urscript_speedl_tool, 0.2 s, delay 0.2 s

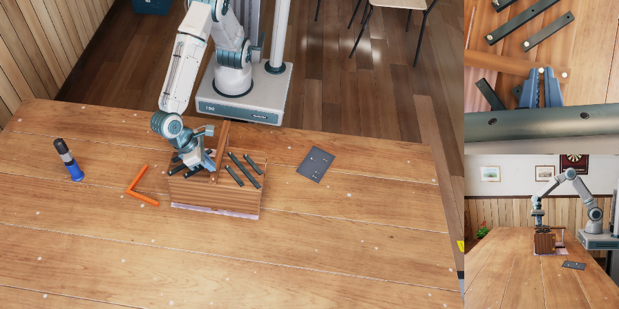R -61 956 680, 50 87 0, 9 -5 -99, 6. Base. Camera 1937, 0 80 60, 100 0 0

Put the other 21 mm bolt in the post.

speedl(in_tool([-0.001, 0.003, 0.001, 0.00, 0.00, 0.00]), a=5)
rq_move(254)
set_base([0.000, 0.000, 0.00])
